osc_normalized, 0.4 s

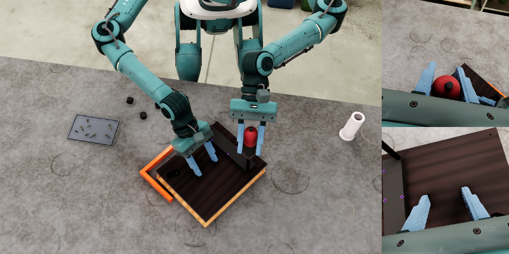R 646 -142 826, 46 37 -81, 63 -78 0, 56. L 703 -48 1000, 78 -16 -61, -26 -96 -8, 34. Base. Camera 1154 -239 1830, -54 6 -84, 10 100 0

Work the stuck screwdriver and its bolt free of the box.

[0.000, 0.000, 0.000, 0.000, 0.000, 0.000, -0.02, 0.001, -0.001, -0.003, 0.001, -0.004, 0.011, 0.83, 0.000, 0.000, 0.000]
